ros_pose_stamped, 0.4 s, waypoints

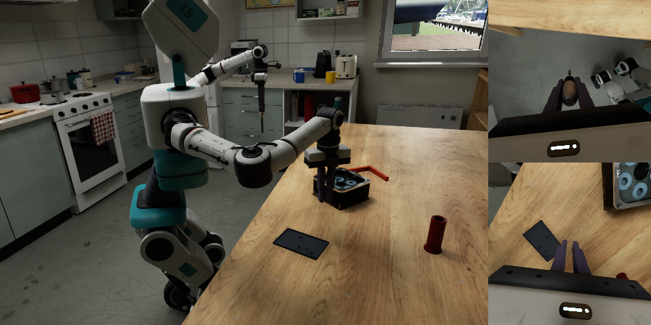R 470 -357 128, 0 2 -100, 100 -3 0, 15. L 456 351 262, 0 -1 -100, -35 -93 1, 29. Base. Camera 51 -1218 650, 17 91 -39, 98 -21 -5
right_pose: {position: {x: 0.4702, y: -0.3567, z: 0.1276}, orientation: {x: -0.717, y: -0.697, z: -0.007, w: 0.006}}
right_gripper: {position: 0.0150}
left_pose: {position: {x: 0.4560, y: 0.3511, z: 0.2623}, orientation: {x: 0.984, y: -0.180, z: 0.000, w: 0.003}}
left_gripper: {position: 0.0290}
base: {forward: 0.0000, left: 0.0000, turn_left: 0.000}

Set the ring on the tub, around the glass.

right_pose: {position: {x: 0.4567, y: -0.3722, z: 0.1277}, orientation: {x: -0.726, y: -0.687, z: -0.007, w: 0.005}}
left_pose: {position: {x: 0.4678, y: 0.3342, z: 0.2635}, orientation: {x: 0.980, y: -0.197, z: 0.002, w: 0.004}}
left_gripper: {position: 0.0003}
base: {forward: 0.0000, left: 0.0000, turn_left: -0.236}
